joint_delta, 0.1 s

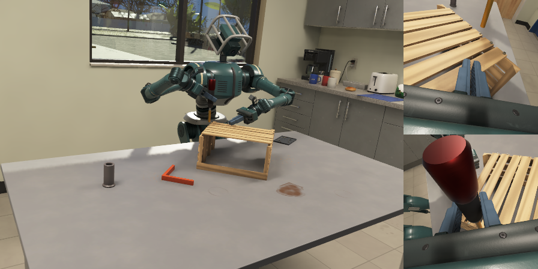R joints 43 71 -16 87 -49 91 -59, 445 -351 286, 19 85 -48, 97 -23 -1, 29. L joints 79 5 -89 76 -55 27 -50, 464 -235 168, -3 -93 -36, -100 4 -1, 4. Torso joints 303. Base. Camera 1802 -1319 589, -79 54 -28, 54 84 8

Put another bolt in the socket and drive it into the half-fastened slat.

R506498498497499503502471 L500499496498499502502503 B500500500
